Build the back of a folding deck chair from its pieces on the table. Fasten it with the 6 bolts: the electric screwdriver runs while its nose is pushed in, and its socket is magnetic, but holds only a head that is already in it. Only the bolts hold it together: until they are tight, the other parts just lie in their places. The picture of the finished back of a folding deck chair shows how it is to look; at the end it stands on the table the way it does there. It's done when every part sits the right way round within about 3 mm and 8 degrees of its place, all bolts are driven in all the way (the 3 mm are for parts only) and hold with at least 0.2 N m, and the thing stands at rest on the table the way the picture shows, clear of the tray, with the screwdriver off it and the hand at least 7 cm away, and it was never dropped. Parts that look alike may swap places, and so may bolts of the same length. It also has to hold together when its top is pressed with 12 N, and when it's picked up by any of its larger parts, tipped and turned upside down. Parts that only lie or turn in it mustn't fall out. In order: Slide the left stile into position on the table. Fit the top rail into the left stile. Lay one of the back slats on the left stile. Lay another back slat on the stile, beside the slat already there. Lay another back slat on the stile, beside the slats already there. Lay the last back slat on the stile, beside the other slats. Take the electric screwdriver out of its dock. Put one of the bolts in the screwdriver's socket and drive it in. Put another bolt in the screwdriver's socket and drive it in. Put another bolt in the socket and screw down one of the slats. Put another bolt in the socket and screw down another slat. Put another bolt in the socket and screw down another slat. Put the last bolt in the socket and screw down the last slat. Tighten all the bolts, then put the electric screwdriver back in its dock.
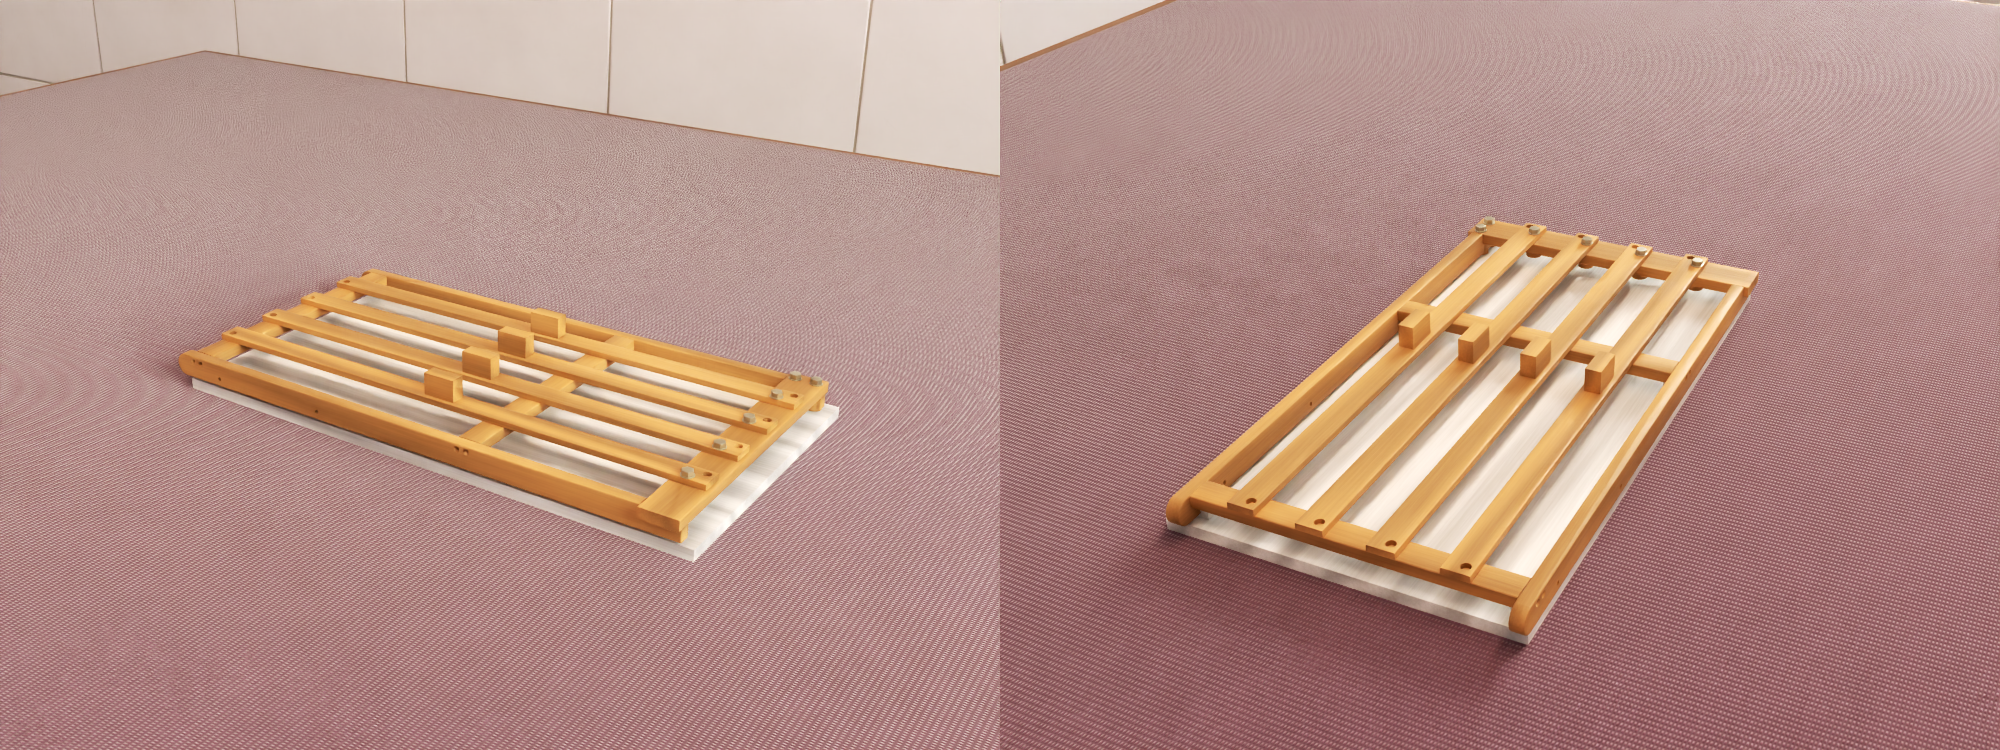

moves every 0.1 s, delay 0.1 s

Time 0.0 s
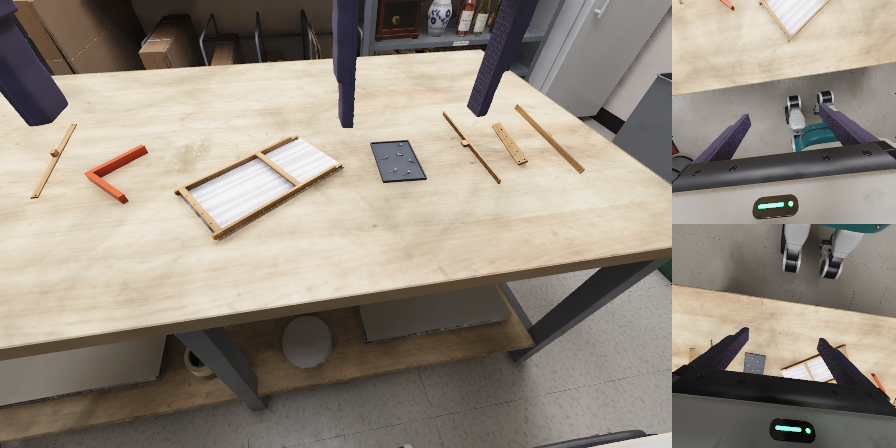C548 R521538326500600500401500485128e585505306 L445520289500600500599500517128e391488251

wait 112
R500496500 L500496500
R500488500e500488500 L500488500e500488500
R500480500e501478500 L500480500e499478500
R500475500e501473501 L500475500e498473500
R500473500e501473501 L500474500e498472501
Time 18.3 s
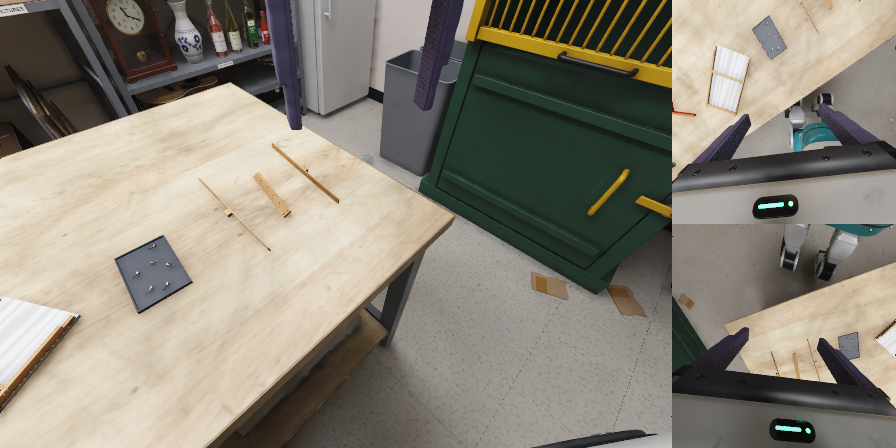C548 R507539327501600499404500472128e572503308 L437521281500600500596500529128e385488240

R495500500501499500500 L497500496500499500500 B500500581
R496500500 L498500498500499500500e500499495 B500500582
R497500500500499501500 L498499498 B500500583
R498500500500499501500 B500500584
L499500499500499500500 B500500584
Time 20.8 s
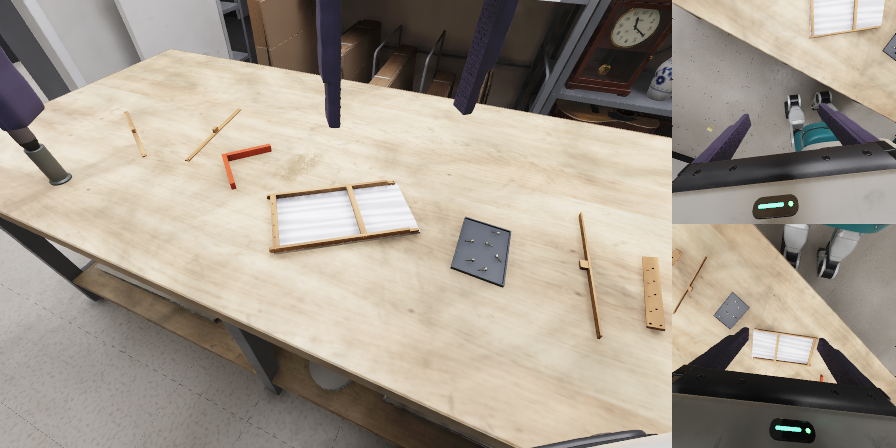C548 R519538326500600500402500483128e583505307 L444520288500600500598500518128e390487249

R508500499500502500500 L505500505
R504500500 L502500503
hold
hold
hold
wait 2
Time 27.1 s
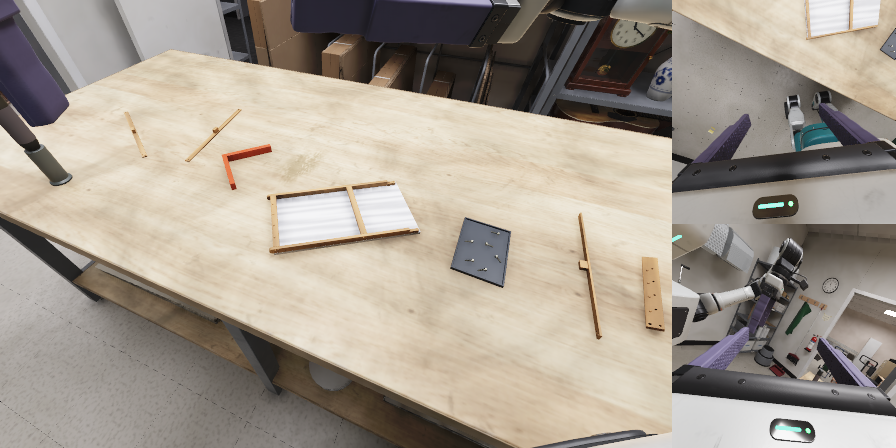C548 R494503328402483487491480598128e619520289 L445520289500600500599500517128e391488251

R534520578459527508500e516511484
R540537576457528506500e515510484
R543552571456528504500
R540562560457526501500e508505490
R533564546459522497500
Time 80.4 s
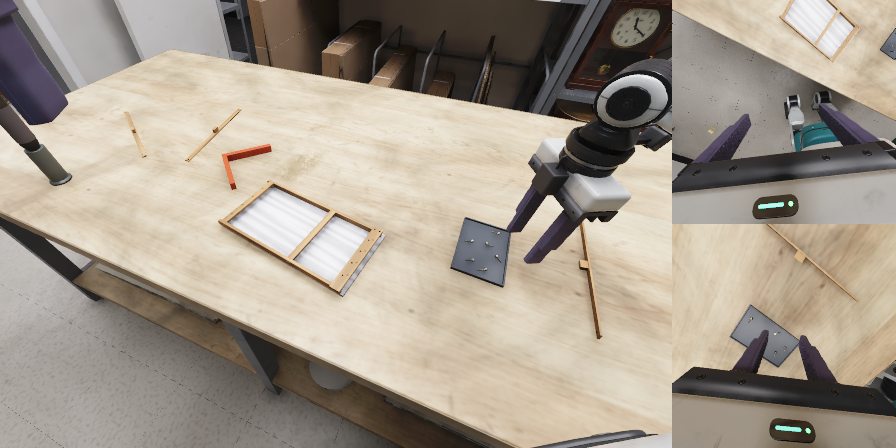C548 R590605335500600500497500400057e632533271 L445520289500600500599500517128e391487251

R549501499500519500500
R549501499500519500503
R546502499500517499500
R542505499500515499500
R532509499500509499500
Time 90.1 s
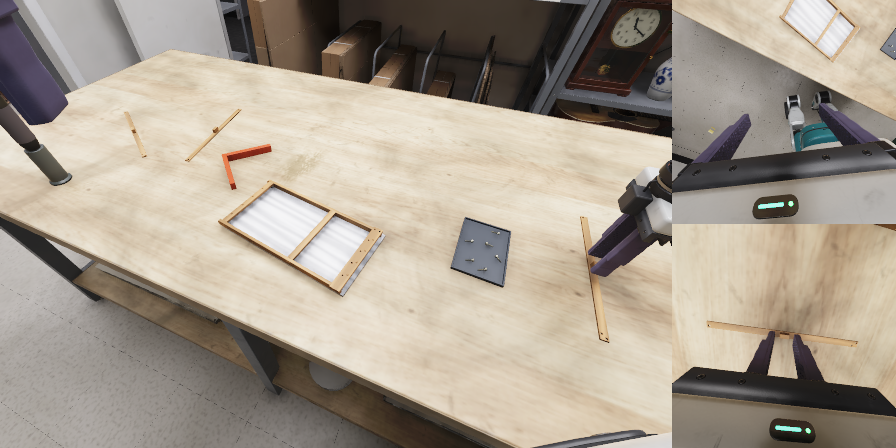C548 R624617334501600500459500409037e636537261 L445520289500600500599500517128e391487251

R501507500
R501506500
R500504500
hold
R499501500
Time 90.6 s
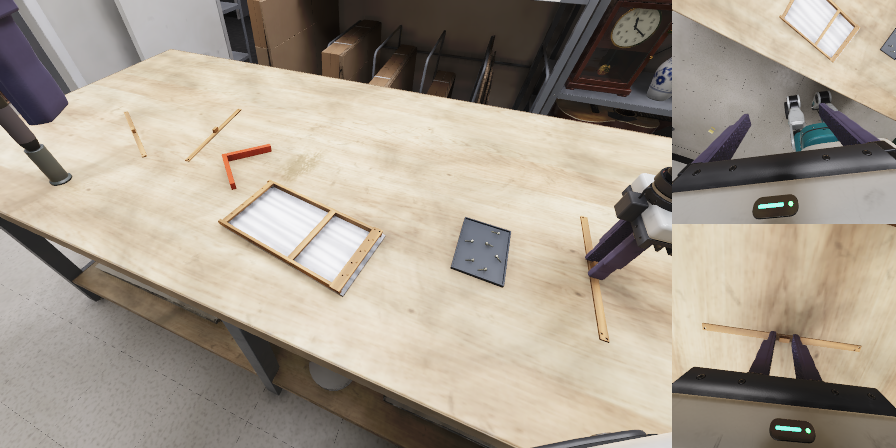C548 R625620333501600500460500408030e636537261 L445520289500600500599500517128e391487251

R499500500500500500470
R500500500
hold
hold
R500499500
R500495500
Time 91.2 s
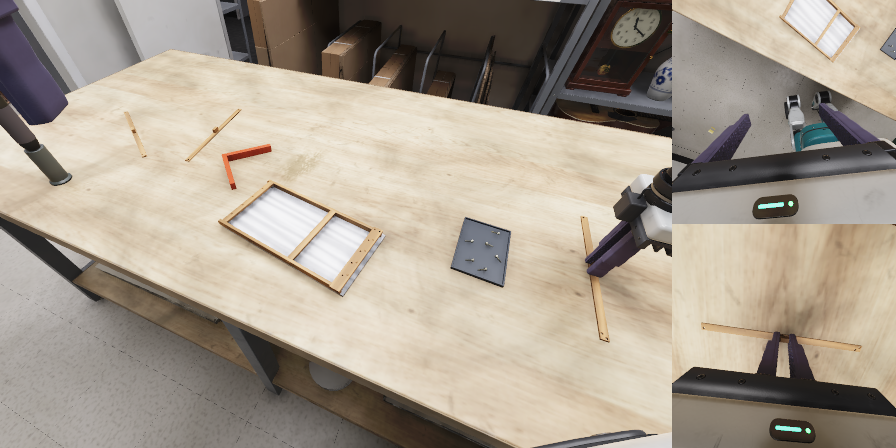C548 R624620333501600500460500408017e636537261 L445520289500600500599500517128e391487251

R500489500
R499481499
R499475500
R500475500
R500478500
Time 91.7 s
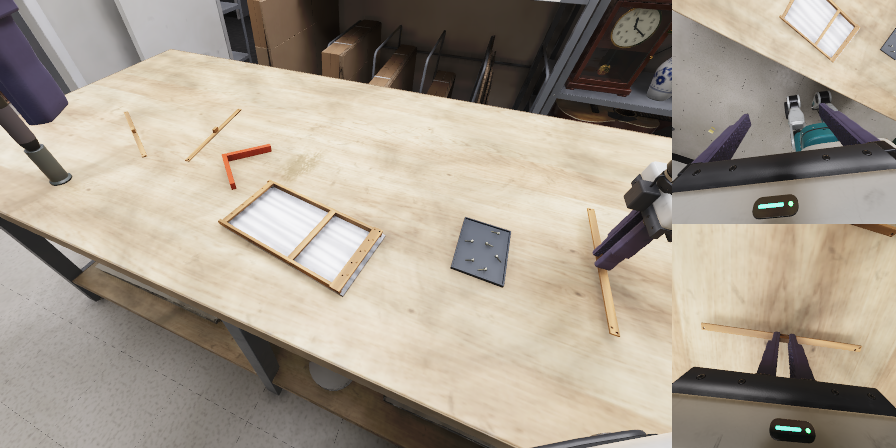C548 R624612333501600500460501408017e636536260 L445520289500600500599500517128e391487251

R500485500
R500491500
hold
hold
hold
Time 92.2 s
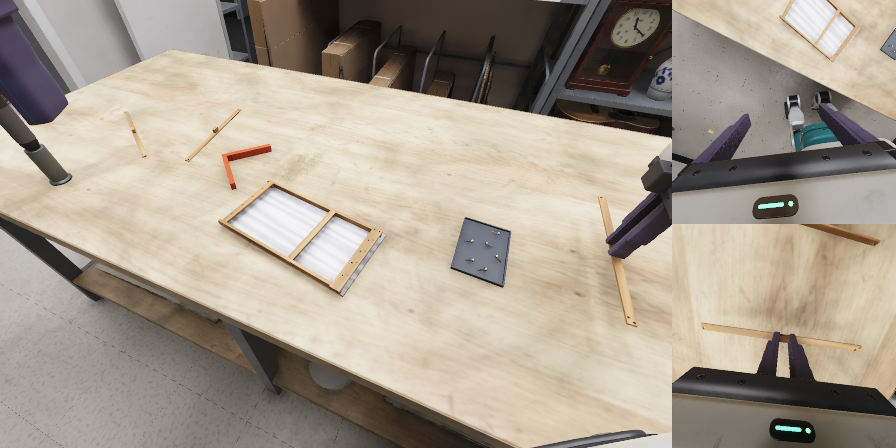C548 R624605333501600500460500408017e636536259 L445520289500600500599500517128e391487251

hold
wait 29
R496497501
R485489503500498500500
R472485506500495500500
R460490509499490500500
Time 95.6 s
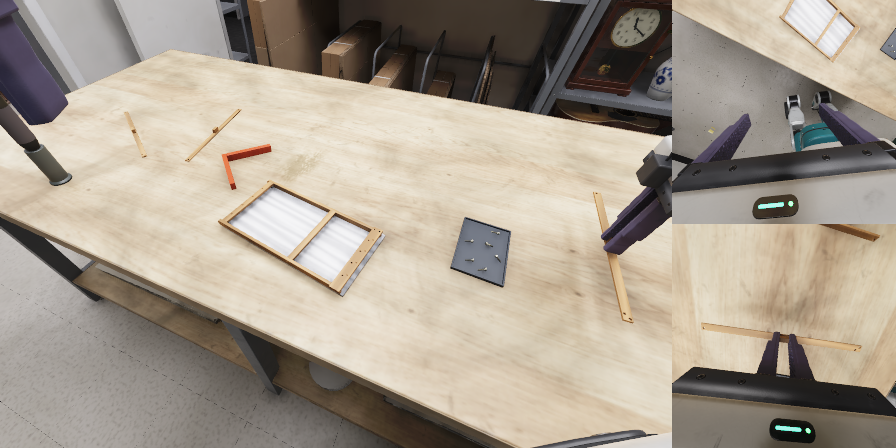C548 R620602334501600500462501408017e636535260 L445520289500600500599500517128e391487251

R453497511499486500500
R451501512500485500500e489494526
R451500513500485501500
R451499513500484501500
R451500512500484501500
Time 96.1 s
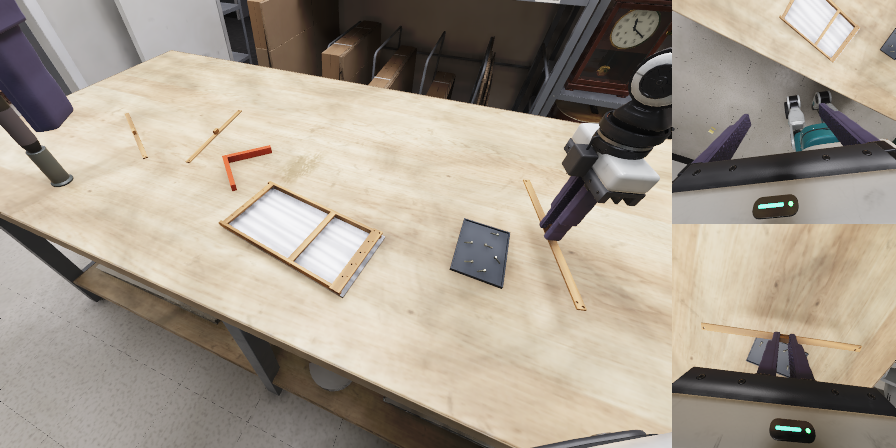C548 R591601342501600500490500400017e629534277 L445521289500600500599500517128e390488251

R451500512500485501500e480495529
R451501512500485501500
R452500512501485500500
R451500512500485500500
R451500512500485500500
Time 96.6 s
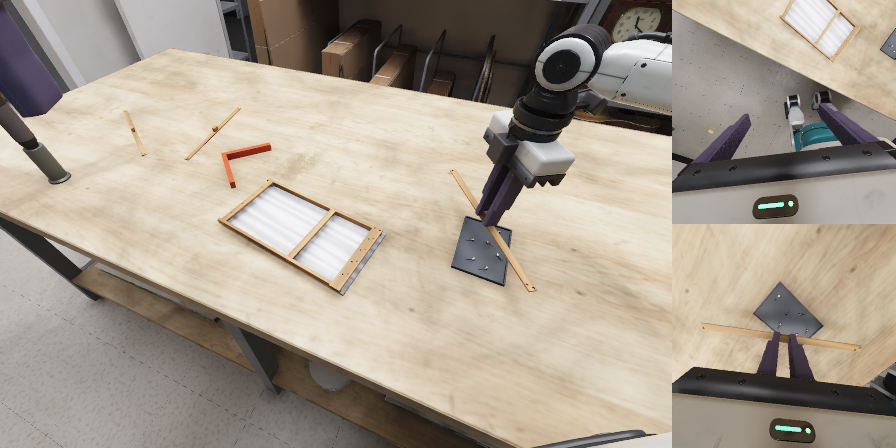C548 R564600348501600500519499402017e616530294 L445519289500600500599500517128e391487251

R451501512500484501500e469496527
R452501512501484501500 Le499498500
R451500513501485501500e464498523
R451501512501485500500
R451498512501485500500
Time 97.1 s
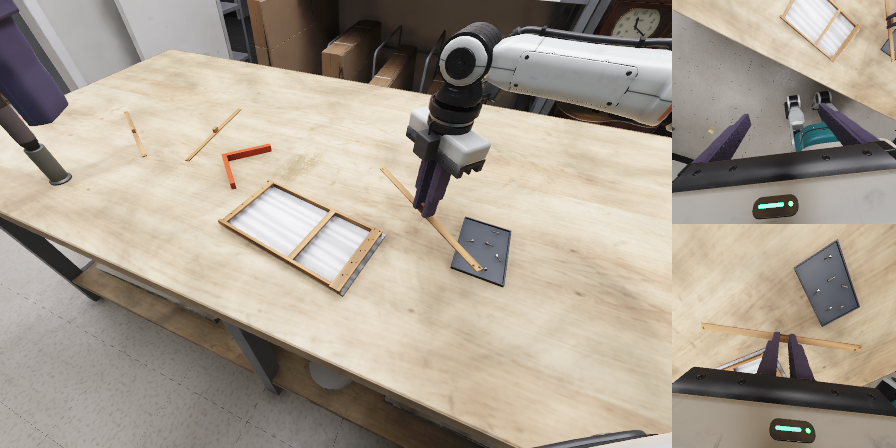C548 R537600355501600500547499412017e596530308 L445520289500600500599500517128e391487251

R451500511500485500500
R451501512500485501500
R451501512501485501500e454500511
R451499512501484501500
R452498512501484500500
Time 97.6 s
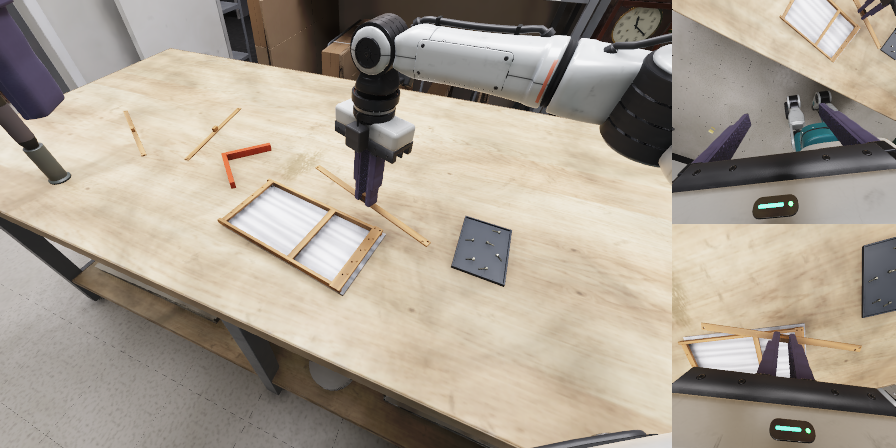C548 R510599362501600499571499430017e569530316 L445519289500600500599500517128e391487251

R455501511501486500500
R460506510501488501500
R468512509501491501500
R479518506e472508496
R488520504501499500500
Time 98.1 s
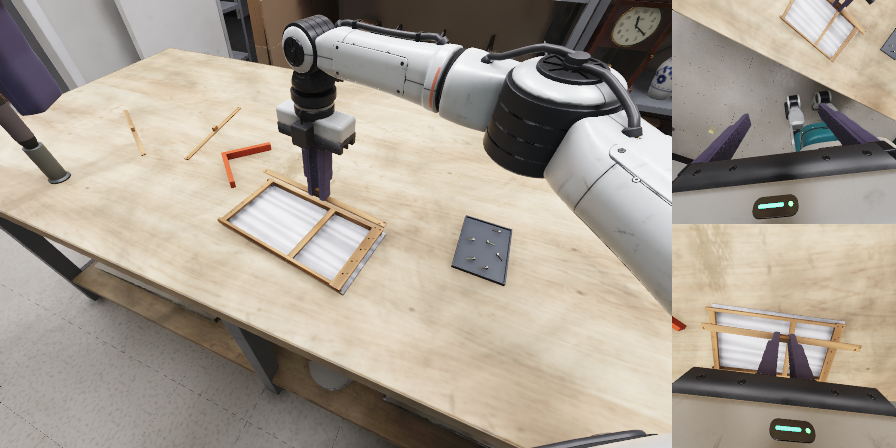C548 R492603366500600499583499444017e548533315 L445519289500600500599500517128e391487251

R493516503
R496510501
R499503501
hold
hold
hold
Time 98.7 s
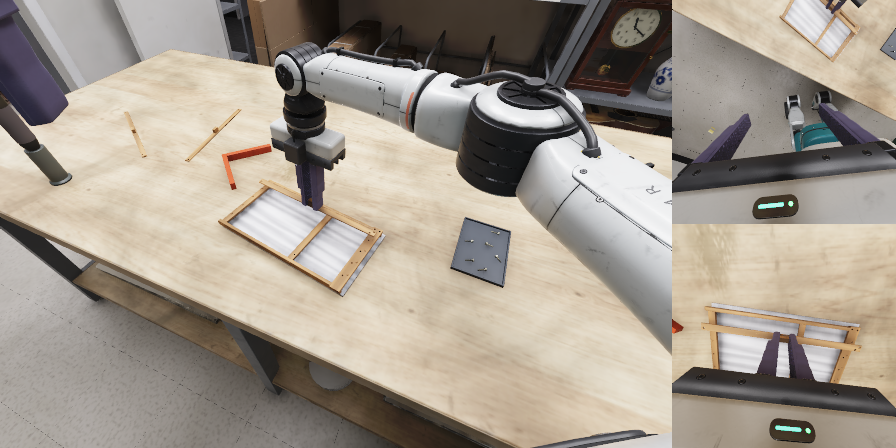C548 R489610367500600500583500445017e542538314 L445520289500600500599500517128e391487251

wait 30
R500501500
R499503500
R499506500501499500500
R499507500
R500507500
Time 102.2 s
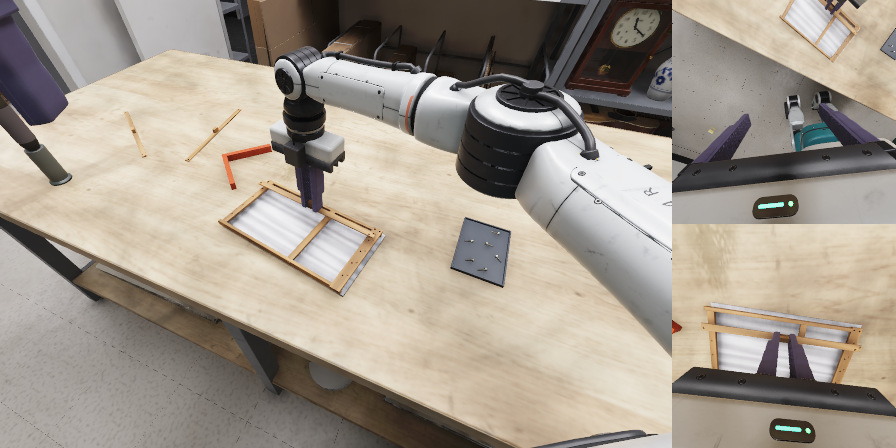C548 R489612367501600501584500445017e542539314 L445520289500600500599500517128e391487251

R500506500
R500504500
hold
hold
hold
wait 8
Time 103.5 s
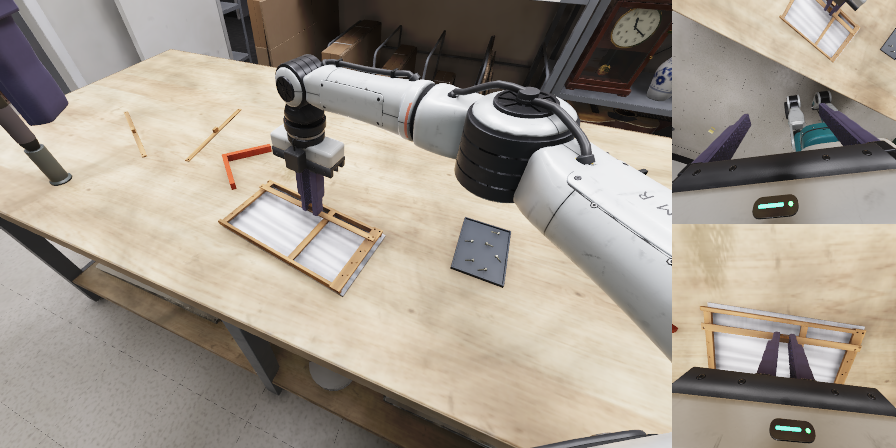C548 R489614367500600501584500445017e542540314 L445520289500600500599500517128e391487251

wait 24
R500501500
R500502500
R500502500
hold
R500501500
R500502500500500499514
R500502500500500499510
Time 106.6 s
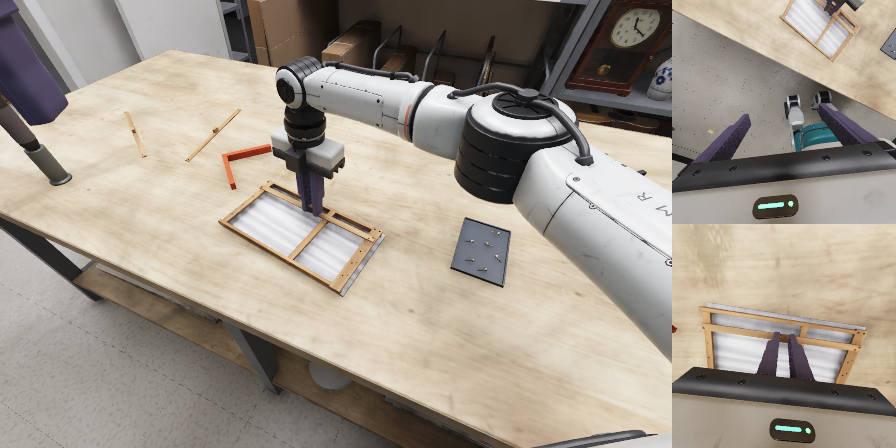C548 R489615367501600501584500445017e542540314 L445520289500600500599500517128e391487251

hold
hold
R500500500
hold
hold
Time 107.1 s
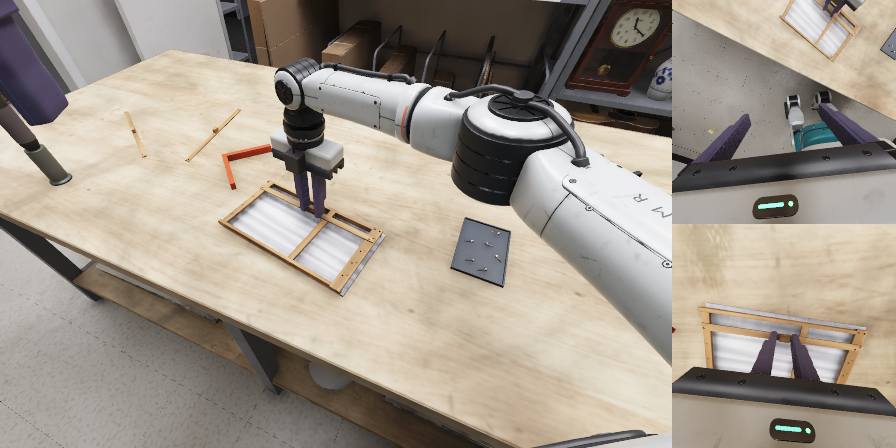C548 R489615367501600501584499445027e541540314 L445520289500600500599500517128e391487251

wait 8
R500500500500500500505
R500495500
R500489500500500500503
R500486500
R500486499
R500491499
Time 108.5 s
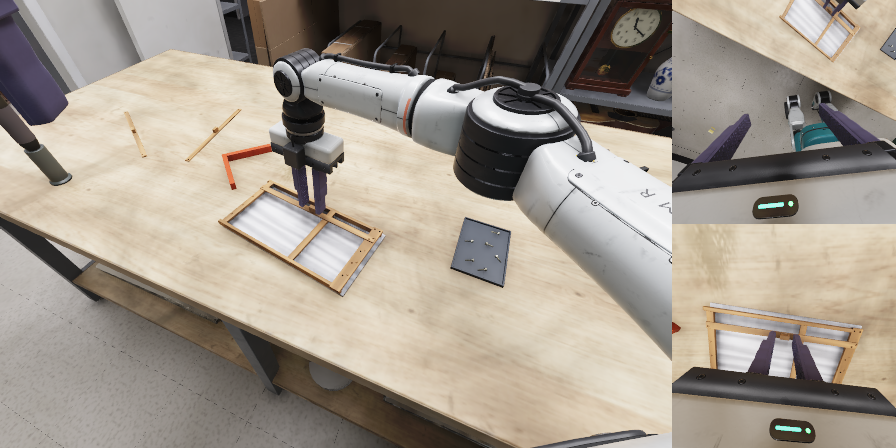C548 R489611367501600501584500445030e542538314 L445520289500600500599500517128e391487251

hold
hold
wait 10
R500499500
hold
hold
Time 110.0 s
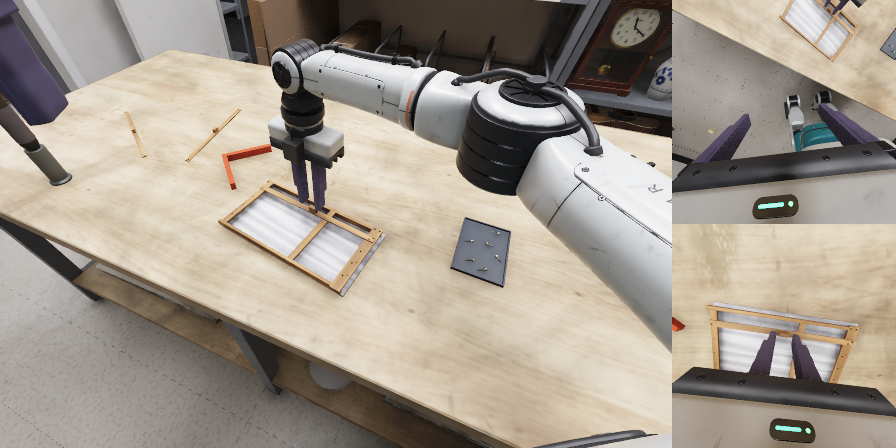C548 R489609367501600501584499445030e542537314 L445520289500600500599500517128e391487251

hold
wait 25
R507495498500501500500
R518488495500502500503
R531488492500505501500e545488507
R540495488499508501505 Le500500500
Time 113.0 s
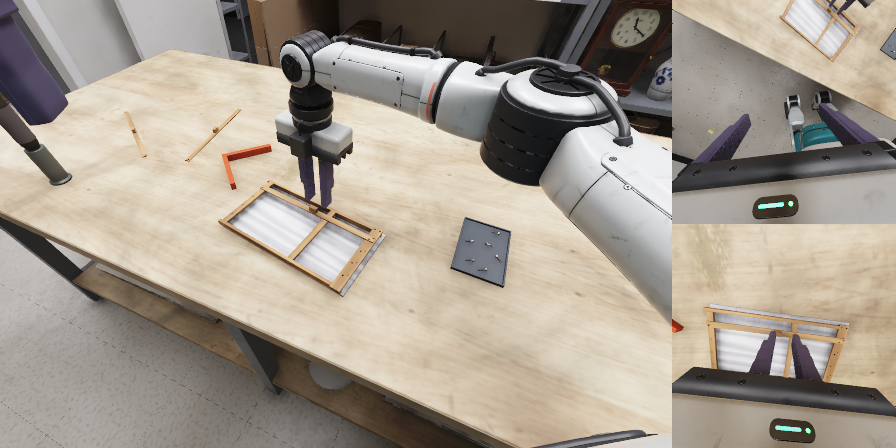C548 R496604365501600502582500442030e554533316 L445520289500600500599500517128e391487251

R545499486499510500500
R547499486499511500500
R548501486499512500500
R548500487499512500504
R548500487499511500500
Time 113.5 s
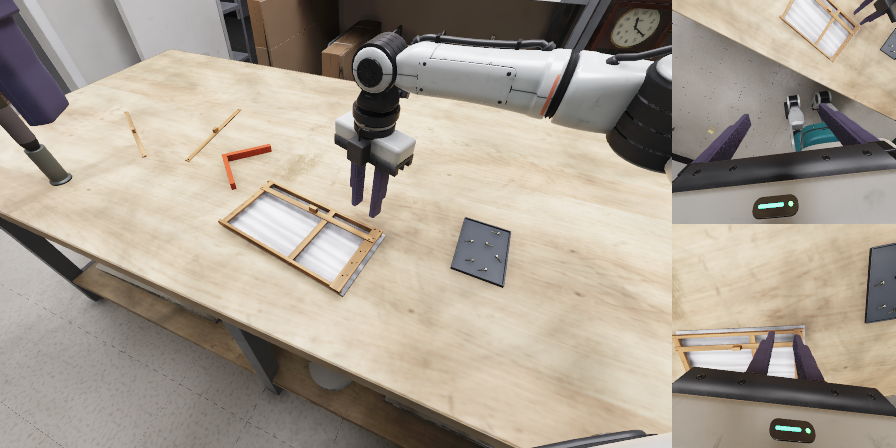C548 R521605357500600502568501426039e583532313 L445520289500600500599500517128e391487251

R547500487499511500500
R546500487499512499500
R546500487499512499504
R547500488499511500500
R546500487499511500500e535498476
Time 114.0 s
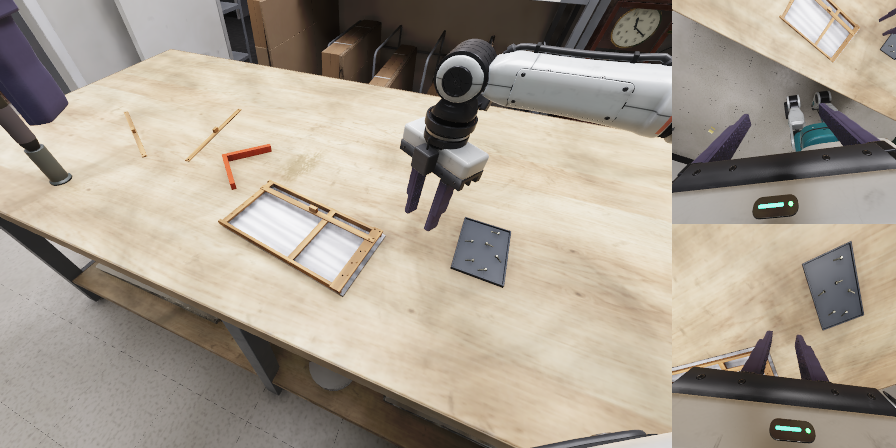C548 R547605350500600501550501414043e606533303 L445520289500600500599500517128e391487251

R546500487499511499500 Le500500500
R546501487499511499504
R547501486499511500500e530501470
R547499487500511500500
R547500486500511500500
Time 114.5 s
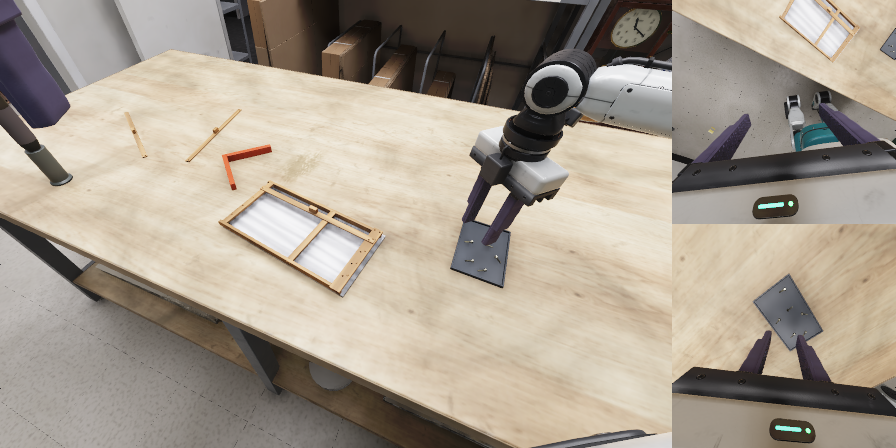C548 R573606343500600501531501405047e623534287 L445521289500600500599500517128e390488251

R547501487500511500504
R547500488499511499500
R547500487499512499500
R547500486500512500500
R547500486500511500504
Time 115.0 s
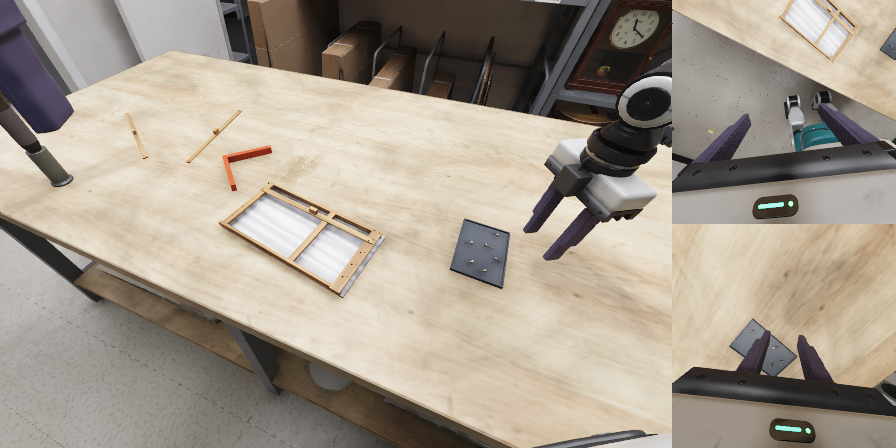C548 R599606335500600501509500400051e633535268 L445521289500600500599500517128e390488251

R546500487500511500500
R546500487500511499500
R547500487499511499500e506505476
R547501487499511500504
R546500487500511500500
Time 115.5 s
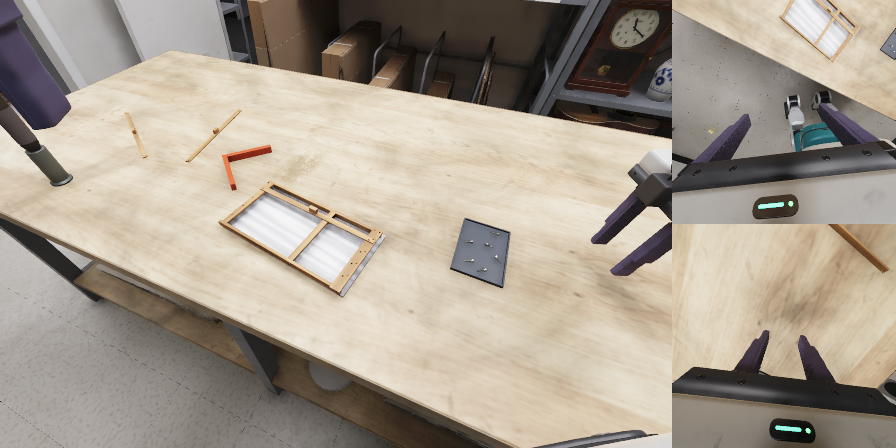C548 R624605328500600500488500401059e638536254 L445520289500600500599500517128e391487251

R546499487500512499500
R547500487500512499500e502504485
R546501487500511499504
R546500487500511500500
R547499487500511500500
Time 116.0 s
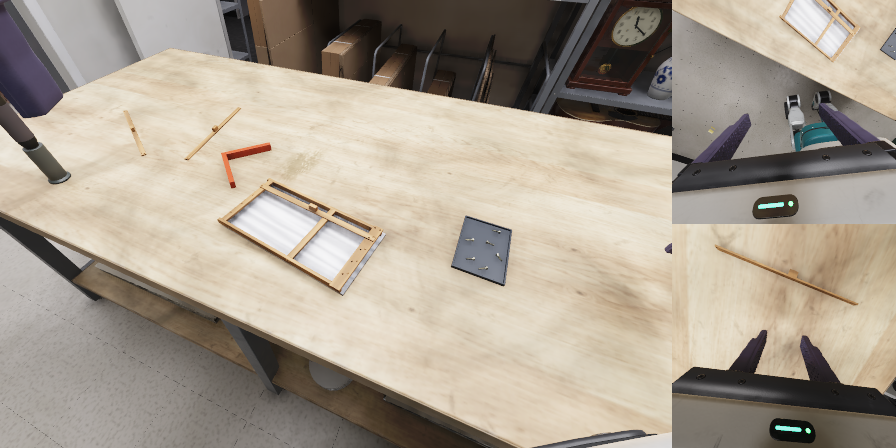C548 R650604321500600500467500406063e639536247 L445519289500600500599500517128e391487251

R545502488500510499500
R543505488500510499500
R534508491500507499500
R521512494500503499504
R510510498
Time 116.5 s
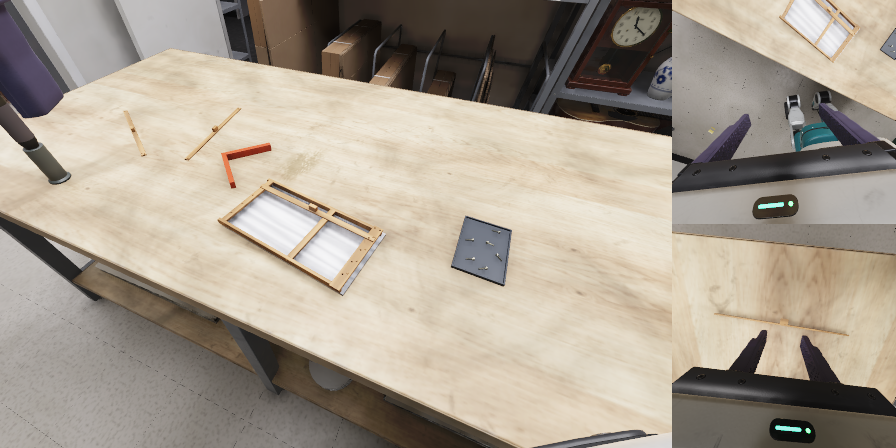C548 R669606315500600500454500411063e639536247 L445519289500600500599500517128e391487251

hold
R501501500
hold
R500500500
hold
R499500500500500500503
hold
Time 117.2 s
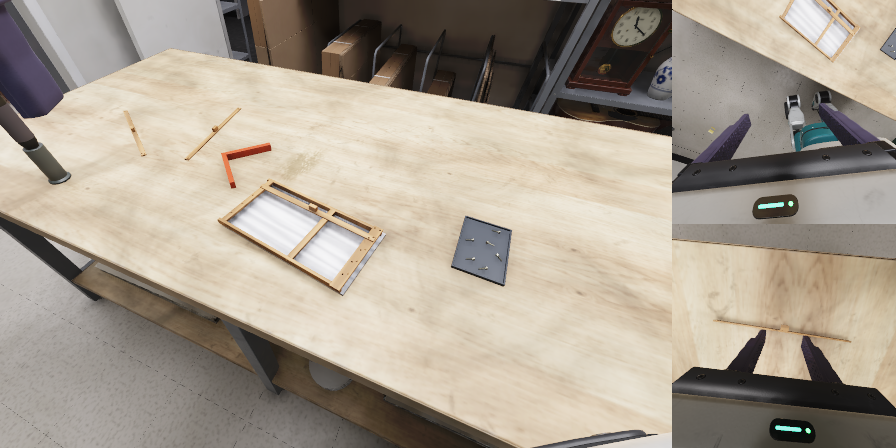C548 R670608315501600500454500411067e639536247 L445519289500600500599500517128e391487251

R500500500
R500500500500500500494
hold
hold
R500500500500500500504
hold
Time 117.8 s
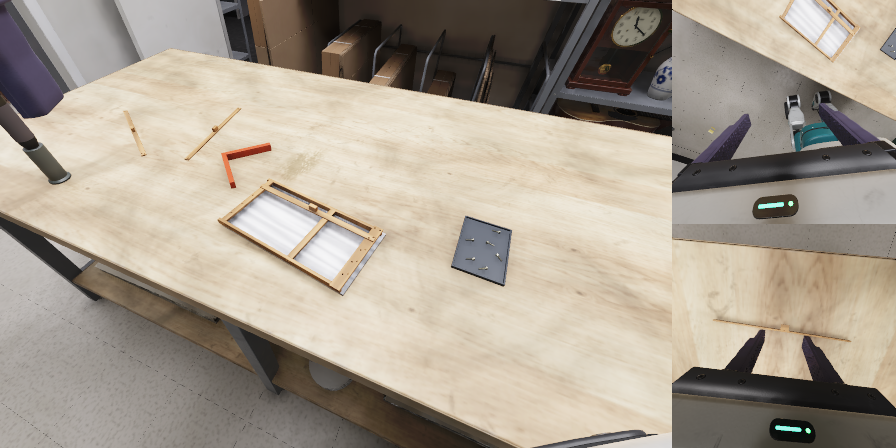C548 R670608315501600500454500411064e639536247 L445519289500600500599500517128e391487251

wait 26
R500500500500500500492
R502502500
R504506498500500500471
R508512496
R513518494500501500500
R511519495
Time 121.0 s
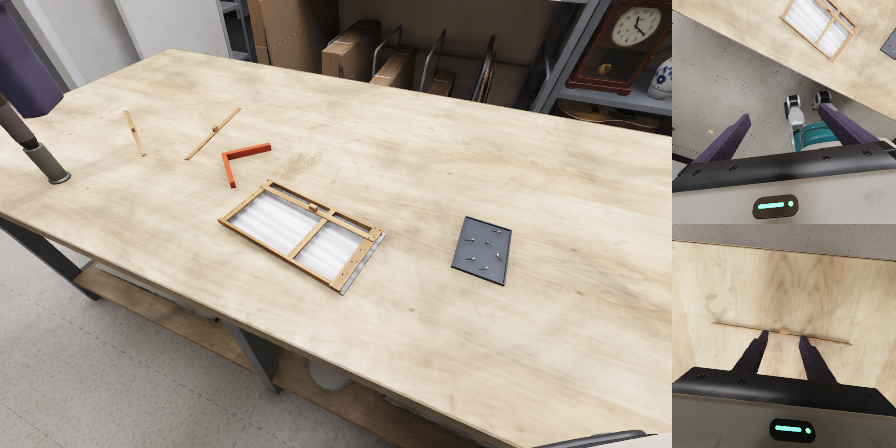C548 R672611314501600500454500411047e639536247 L445519289500600500599500517128e391487251

R505517497
R500511500
R497505502
R495501503
R495500502
